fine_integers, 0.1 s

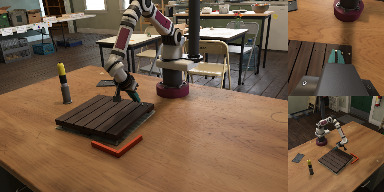R 294 2 72, -60 -15 -78, -18 98 -5, 6. Camera 1049 673 506, -71 -59 -38, -62 78 -7
29399,171,7171,1981,-24682,1420,612

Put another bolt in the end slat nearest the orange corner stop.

29582,90,7172,1978,-24683,1420,0
